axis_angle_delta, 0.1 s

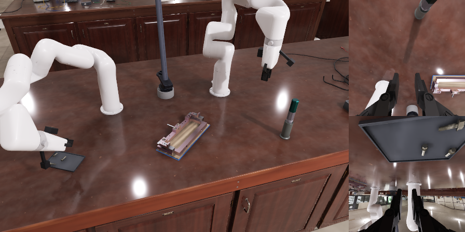R 420 -542 102, -59 47 -66, -62 -78 -1, 19. L 390 395 270, 0 0 -100, 65 -76 0, 30. Camera 1365 -339 839, -78 23 -58, 28 96 0

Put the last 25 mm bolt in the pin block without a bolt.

right position: 0.5 -2.4 -2.5; rotation: 0.22 0.46 0.86 6.7
